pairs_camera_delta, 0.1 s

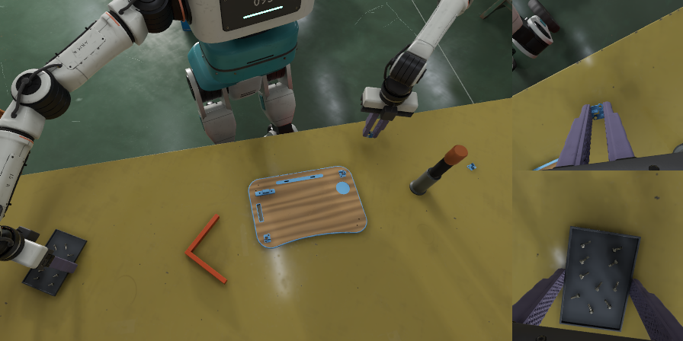R -522 233 833, 0 44 90, -94 -30 14, 96. L 339 -114 957, 0 44 90, 99 13 -6, 18. Base. Camera 871, 0 -44 -90

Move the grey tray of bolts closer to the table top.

R: position x=+6 y=-11 z=-16 rotation rx=-0.2 ry=+0.1 rz=+0.0 grip=-8 | L: position x=+0 y=-1 z=+0 rotation rx=-0.2 ry=-0.1 rz=+0.0 grip=-4 | base forward=+0 left=+0 turn_left=+0.0
